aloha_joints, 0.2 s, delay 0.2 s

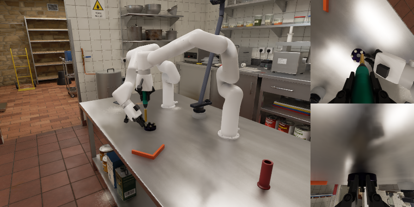R joints 2 32 17 115 38 57 43, 455 -65 35, -42 54 -73, -79 -61 0, 16. L joints 24 11 20 105 -4 65 88, 448 -22 224, 0 0 -100, 69 -73 0, 33. Camera 1022 1076 584, -48 -82 -31, -86 51 -2
[0.419, 0.193, 0.343, 1.828, -0.066, 1.132, 1.540, 0.37, 0.032, 0.558, 0.305, 2.007, 0.657, 0.996, 0.751, 0.18]

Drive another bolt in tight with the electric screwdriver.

[0.419, 0.192, 0.343, 1.827, -0.065, 1.135, 1.540, 0.00, 0.031, 0.557, 0.303, 2.007, 0.656, 0.997, 0.752, 0.00]
